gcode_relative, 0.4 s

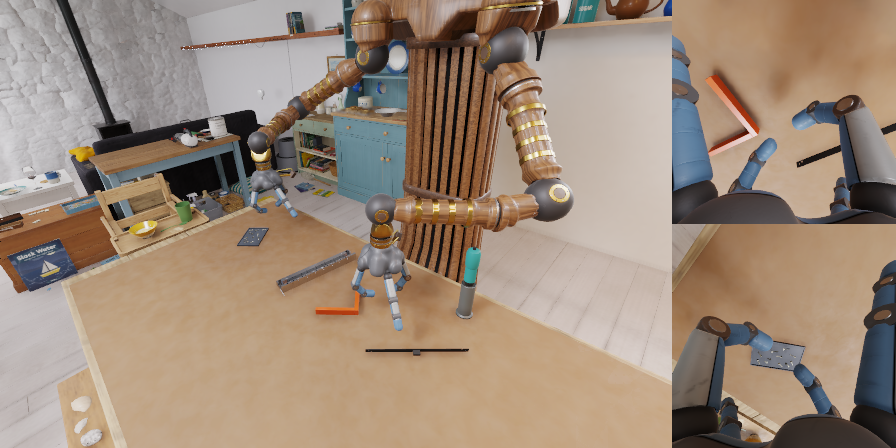R 520 -437 139, 0 0 -100, 100 8 0, 48, tips 0 -34 163, 144 0 159, 0 34 163, -140 0 163. L 574 187 70, 0 0 -100, -83 55 0, 37, tips 0 28 162, 145 0 158, 0 -28 162, -145 0 158. Base. Camera 1161 658 737, -59 -65 -49, -71 70 -7

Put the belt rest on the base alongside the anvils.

T1 G91 G1 X0.0 Y0.0 Z0.0 A0.0 B0.0 C0.0 S48.2
T2 G91 G1 X31.5 Y82.3 Z-0.6 A-0.2 B0.0 C-6.4 S27.0
T2 M100 (thumb) 0.0 1.1 1.9
T2 M100 (index) 4.0 0.0 -3.8
T2 M100 (middle) 0.0 -2.4 3.3
T2 M100 (ring) -3.7 0.0 -3.3
